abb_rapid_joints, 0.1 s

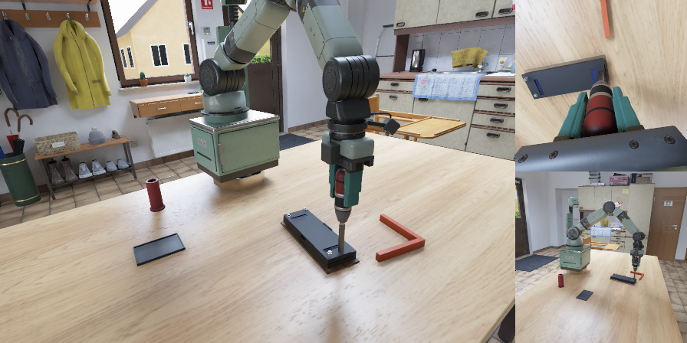R joints -10 50 -22 87 24 47 81, 552 -71 927, 1 1 -100, 98 -22 1, 35. Camera 888 -491 1195, -78 50 -37, 56 82 -6
MoveAbsJ [-9.6,50.5,-21.9,87.0,23.7,46.8,81.2], vmax, fine, tool0;
g_MoveTo 34.6;

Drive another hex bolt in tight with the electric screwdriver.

MoveAbsJ [-9.3,51.2,-21.4,87.5,24.2,45.8,80.8], vmax, fine, tool0;
g_MoveTo 0.0;
